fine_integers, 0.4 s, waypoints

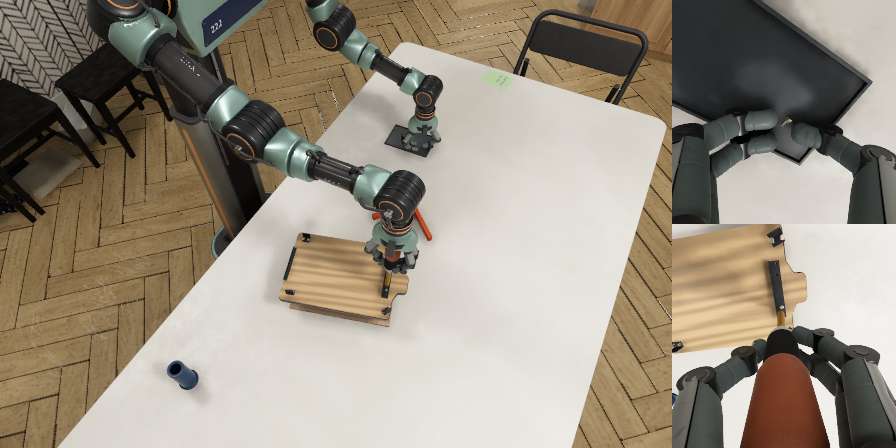R 655 -244 235, -1 -2 -100, 97 24 -1, 18, tips 0 -22 145, 12 15 146, -12 12 146. L 491 301 3, -1 1 -100, 85 53 0, 11, tips 0 15 129, 12 -13 131, -12 -13 131. Base. Camera 829 -682 1088, -32 45 -83, 86 52 -5
65453,-24353,23452,19362,24666,-243,1814,0,-2170,14454,1151,1480,14625,-1151,1228,14580,49068,30061,254,-15235,-27372,-16,1057,0,1452,12931,1151,-1348,13062,-1152,-1282,13051,0,0,0

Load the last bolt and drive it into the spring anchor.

65455,-24336,23543,19364,24669,-238,322,0,939,12952,1151,-1126,13231,-1152,-1267,13283,49094,30084,199,-15225,-27388,-31,0,0,723,12935,1152,-546,13068,-1152,-487,13057,20,-17,-1
